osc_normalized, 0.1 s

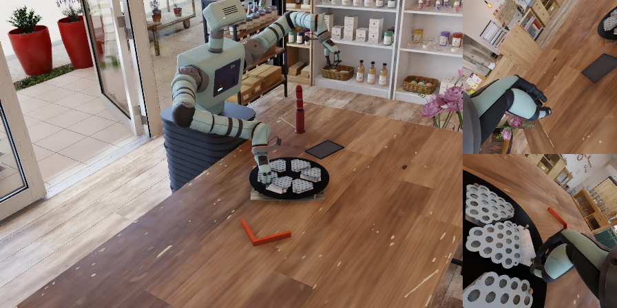R 540 -331 41, -2 3 -100, 65 -76 -3, 0, tips 15 32 91, 16 46 93, 5 37 62. L 469 332 295, 0 1 -100, -98 18 0, 10, tips 13 -27 105, 18 -51 105, 3 -50 105. Base. Camera 1396 -1573 1007, -55 68 -48, 80 60 -7

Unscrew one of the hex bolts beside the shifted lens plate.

[0.000, 0.000, 0.000, 0.000, 0.000, 0.000, 1.00, -0.001, -0.005, -0.010, 0.003, -0.017, -0.007, 0.000, 0.000, 0.000, 0.000, 0.000, 0.000, 0.000, 0.000, 0.000, 0.75, 0.000, 0.000, 0.000, 0.000, 0.000, 0.000, 0.000, 0.000, 0.000, 0.000, 0.000, 0.000]
